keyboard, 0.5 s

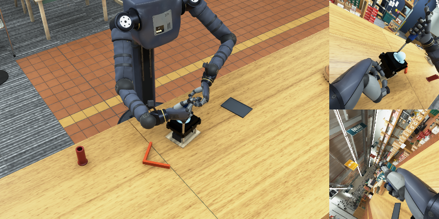R 115 1123 1315, 59 -17 79, 80 -7 -60, 0, tips 68 94 79, 22 36 74, 5 29 64, -11 27 64, -28 40 74. L 128 1310 1499, -84 41 -37, -47 -18 86, 3, tips 18 -34 106, 18 -61 108, 6 -43 74, -10 -40 66, -22 -39 59. Base. Camera 1415, 0 67 74, 100 1 0

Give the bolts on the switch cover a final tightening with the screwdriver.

R> d1 f14 w2 L> x1
